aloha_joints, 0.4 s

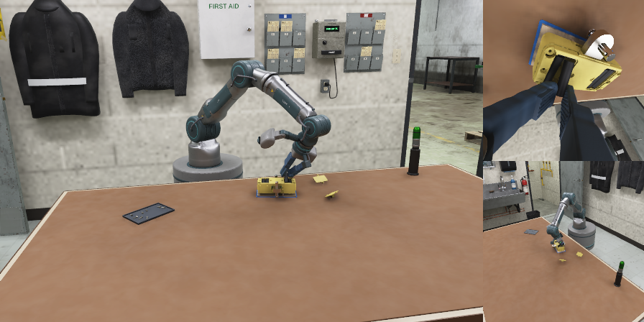R joints -64 45 76 1 94 -141, 256 461 79, -28 -52 -81, 46 -81 36, 11. Torso joints 17. Base. Camera 1646 844 550, -89 -36 -28, -37 93 -2
[-1.109, 0.784, 1.332, 0.020, 1.649, -2.453, 0.12, 0.017, 0.000, 0.000, 0.000]

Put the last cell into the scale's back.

[-1.110, 0.786, 1.337, 0.021, 1.641, -2.452, 0.07, 0.017, 0.000, 0.000, 0.000]
